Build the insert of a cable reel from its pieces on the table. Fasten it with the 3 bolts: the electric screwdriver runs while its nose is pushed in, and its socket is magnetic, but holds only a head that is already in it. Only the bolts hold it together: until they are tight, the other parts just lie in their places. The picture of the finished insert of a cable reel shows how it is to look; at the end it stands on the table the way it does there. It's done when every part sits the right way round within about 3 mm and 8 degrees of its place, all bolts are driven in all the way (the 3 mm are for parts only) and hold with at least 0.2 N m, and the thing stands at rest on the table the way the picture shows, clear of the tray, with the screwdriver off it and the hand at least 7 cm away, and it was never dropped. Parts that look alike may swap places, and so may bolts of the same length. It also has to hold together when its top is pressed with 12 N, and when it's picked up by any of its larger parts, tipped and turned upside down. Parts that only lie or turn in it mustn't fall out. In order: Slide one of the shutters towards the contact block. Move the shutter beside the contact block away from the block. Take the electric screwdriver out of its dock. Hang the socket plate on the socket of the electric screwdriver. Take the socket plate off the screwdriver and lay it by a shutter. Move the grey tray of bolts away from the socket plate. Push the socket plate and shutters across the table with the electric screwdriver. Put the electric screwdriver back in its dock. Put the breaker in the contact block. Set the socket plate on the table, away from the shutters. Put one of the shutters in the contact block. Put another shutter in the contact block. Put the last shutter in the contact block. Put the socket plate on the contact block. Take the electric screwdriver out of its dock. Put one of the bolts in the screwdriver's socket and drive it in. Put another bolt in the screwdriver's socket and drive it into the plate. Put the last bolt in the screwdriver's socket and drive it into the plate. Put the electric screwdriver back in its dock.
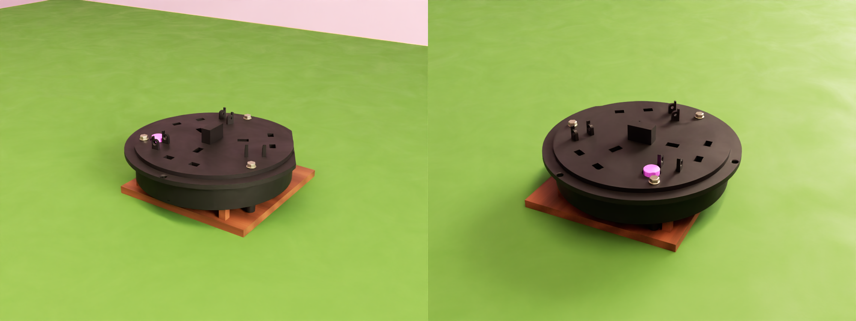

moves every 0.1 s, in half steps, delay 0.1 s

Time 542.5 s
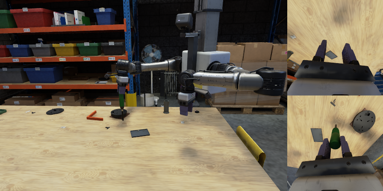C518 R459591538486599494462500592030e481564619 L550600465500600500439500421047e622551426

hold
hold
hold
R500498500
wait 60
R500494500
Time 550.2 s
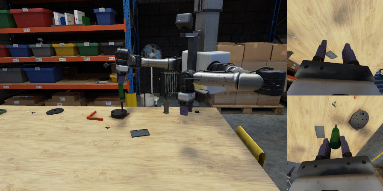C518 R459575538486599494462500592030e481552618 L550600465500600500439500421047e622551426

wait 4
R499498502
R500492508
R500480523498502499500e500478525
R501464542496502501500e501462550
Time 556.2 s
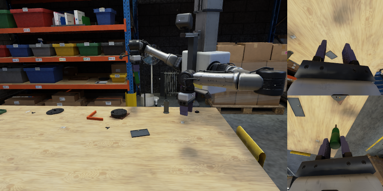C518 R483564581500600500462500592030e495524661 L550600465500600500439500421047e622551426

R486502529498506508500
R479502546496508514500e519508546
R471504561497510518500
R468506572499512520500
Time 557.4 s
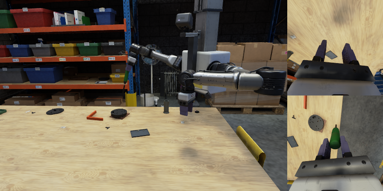C518 R464570624456590499489496599030e515543699 L550600465500600500439500421047e622551426

R464508581496514524500
R464508581496514524500
R464510581497514526500
R464508581500514525500
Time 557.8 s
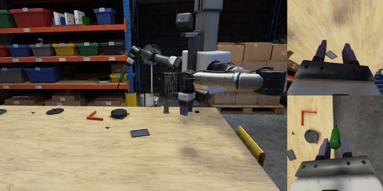C518 R456572642441580502501498600030e526554708 L550600465500600500439500421047e622551426

R462508581500514525500
R462506581502514525500
R463506583504516524500
R465506584506516524500e535534516
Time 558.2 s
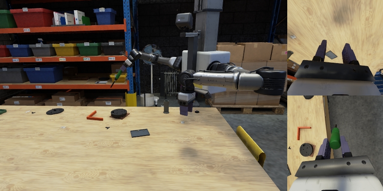C518 R448574660428569510512498599030e535561713 L550600465500600500439500421047e622551426

R466504582508514525500
R466504582508514525500
R463502583506514524500e528522510
R463506585506514524500 Le498494499
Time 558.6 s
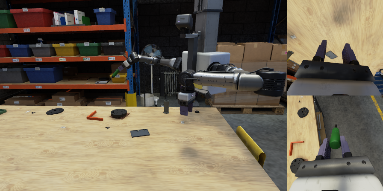C518 R441575677419555522523496597030e542567716 L550600465500600500439500421047e622552426

R465504584508514525500e521518506
R467506584508514525500 Le500494500
R467508584506516524500e512520503
R465504584508516525500
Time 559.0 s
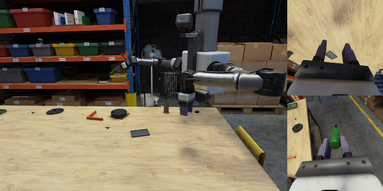C518 R434577696414538533534496594030e546569717 L550600465500600500439500421047e622552426

R465508584508514525500
R465502584508514525500
R469502579506514522500
R472502567505512520500e487502494
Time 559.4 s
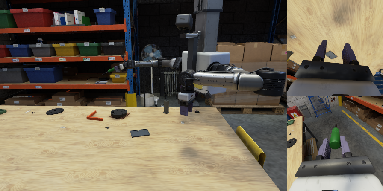C518 R427579714413522544545497589030e545569717 L550600465500600500439500421047e622552426

R476500551504510516500
R484498535503506513500
R490498520
R496496507503502505500
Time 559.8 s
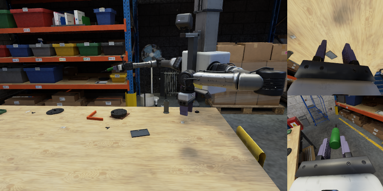C518 R424579722414513549549500587030e544569716 L550600465500600500439500421047e622552426

R498496501
hold
hold
hold
hold
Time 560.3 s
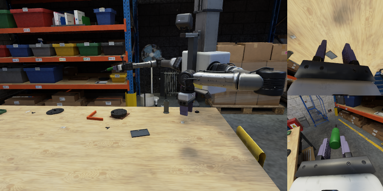C518 R424579722414512549550499587030e543569716 L550600465500600500439500421047e622552426

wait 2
R500498500 B500500502
B499499509
B498497522
B497495537
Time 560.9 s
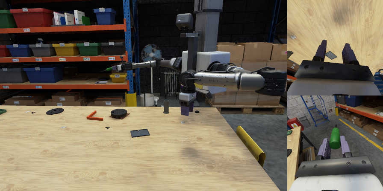C518 R420579717413512547547499588030e539569715 L554600464500600500442500419047e626552427

B496494551
B496492561
B495491569
B493492573
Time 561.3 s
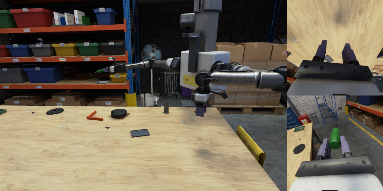C518 R398579687406512531531499595030e517569705 L574600460500600500456500410047e652552437

B492492575
B493492574
B493492570
B493494564
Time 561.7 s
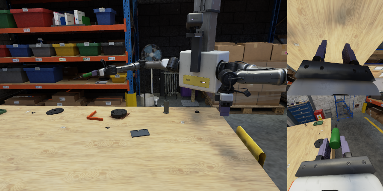C518 R381579644401512510510499599030e493569687 L602600461500600500477500403047e683552455

B493496554
B495497542
B497497528
B498499514
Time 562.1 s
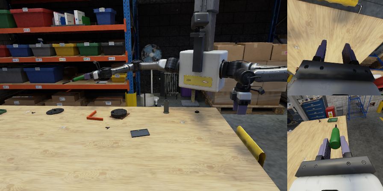C518 R376579616401513497497499600030e481569674 L619600464500600500490500401047e700552468

hold
hold
hold
hold
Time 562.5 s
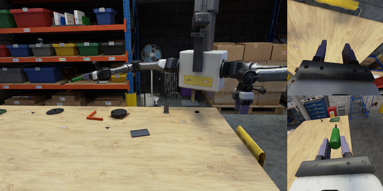C518 R376579615401513496496499600030e481569673 L620600464500600500490500400047e701552469

hold
hold
hold
hold
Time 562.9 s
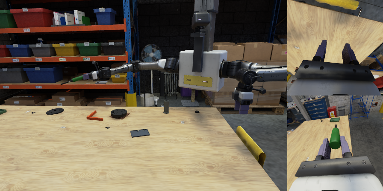C518 R376579615401512496496499600030e481569673 L620600464500600500491500400047e701552469

hold
hold
hold
R500502500 L500504500
R500512500e500514500 L500514500e500514500
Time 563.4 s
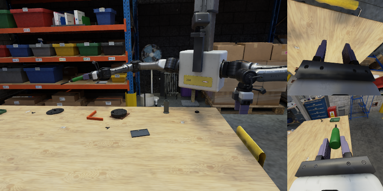C518 R376579615401512496496499600030e481569673 L620600464500600500491500400047e701552469

R500526500e500528500 L500526500e500528500
R499538502e500542500 L500538500e500540500
R500546500e500550500 L500548500e500550500
R498554499e500560500 L498558499e500558500
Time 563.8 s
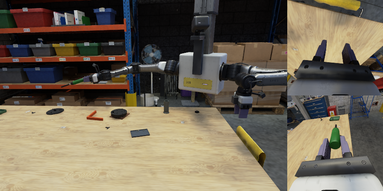C518 R376587615401512496496499600030e481577673 L620608464500600500490500400047e701560469

R498560499e500566500 L498564499e500564500
R499566502e499570502 L498568499e499570502
R500570500e499572502 L499570502e499572502
R500570500e498572501 L499570502e501572502
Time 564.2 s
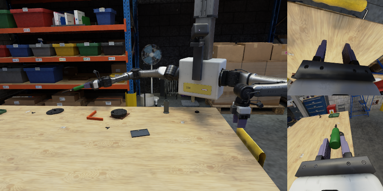C518 R376602615401512496496499600030e481591673 L620622464500600500491500400047e701574469

R500564500e497570503 L500568500e501568504
R500560500e497566505 L500562500e501562504
R500552500e495558505 L500554500e499554504
R498542499e494548507 L498544499e499546504
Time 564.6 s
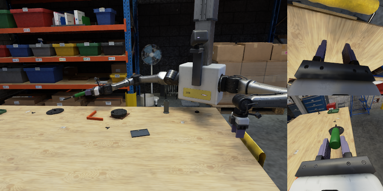C518 R376615615401512496496499600030e482605673 L620636464500600500491500400047e701588469

R498532501e494538507 L498534499e499534504
R498520499e494524507 L498522499
Le499510504
Re497504505
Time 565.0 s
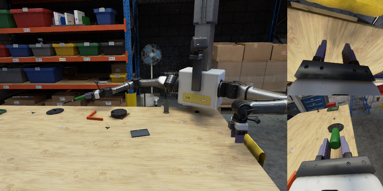C518 R376620615401513496496499600030e481611673 L620641464500600500490500400047e701593469

R500496500 Le499496502
hold
hold
hold
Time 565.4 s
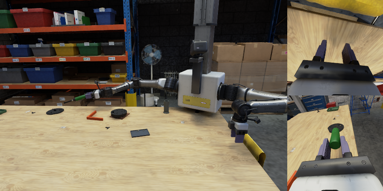C518 R376620615401512496496499600030e481610673 L620641464500600500491500400047e701593469

hold
hold
hold
R496506499
R493518496
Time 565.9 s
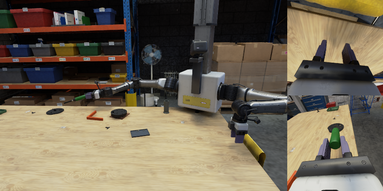C518 R376620615401512496496499600030e481610673 L620641464500600500491500400047e701593469

R489532493
R488538491e486480484
R489540493
R491534494
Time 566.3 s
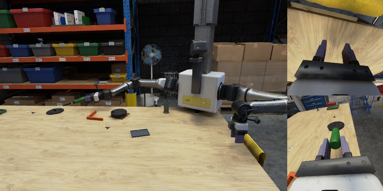C518 R374627614401512496496499600030e478606670 L620641464500600500491500400047e701592469

R494526498
R498514499500498500500
hold
R499500502
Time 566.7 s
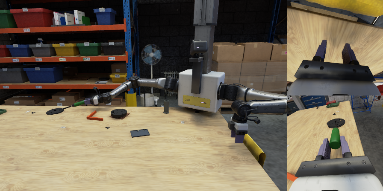C518 R373632613401513495495499600030e477606669 L620641464500600500491500400047e701593469

hold
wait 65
R498498499
hold
R496500499
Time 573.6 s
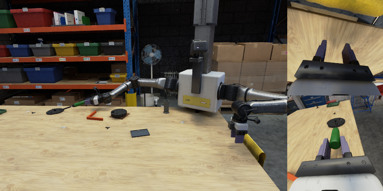C518 R373632613401513495495499600030e477606669 L620641464500600500491500400047e701593469

R496500499
R497502497
R497502497
R499502498
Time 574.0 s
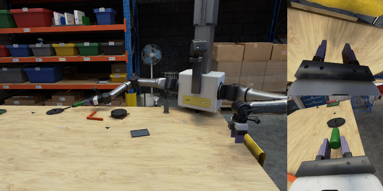C518 R372633613401513495495499600030e476605668 L620641464500600500491500400047e701593469

R501504498
R500504500
R500502500
R498502499
